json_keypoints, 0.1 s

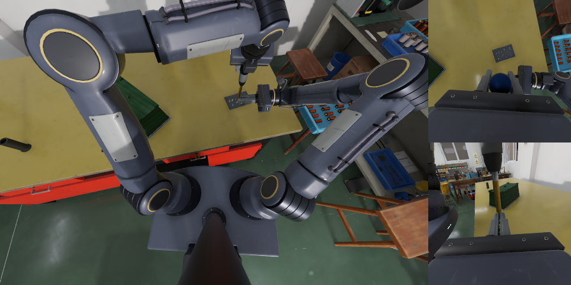R 452 -92 969, 0 99 -15, 100 0 0, 2. L 461 -81 1117, 47 -1 -88, 0 -100 1, 36. Base. Camera 31 2 1470, 39 2 -92, 5 -100 0
{"right": {"points": [452.3, -210.5, 986.9, 441.0, -91.9, 969.3, 462.8, -91.8, 969.3]}, "left": {"points": [404.6, -80.3, 1222.9, 461.4, -108.9, 1117.4, 461.5, -53.1, 1117.0]}, "base": [0.0, 0.0, 0.000]}

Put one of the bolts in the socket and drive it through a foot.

{"right": {"points": [452.3, -210.6, 986.8, 441.8, -91.9, 969.3, 461.8, -91.9, 969.2]}, "left": {"points": [404.6, -80.3, 1221.6, 461.5, -91.1, 1116.0, 461.5, -70.9, 1115.9]}, "base": [0.0, -0.1, 0.000]}
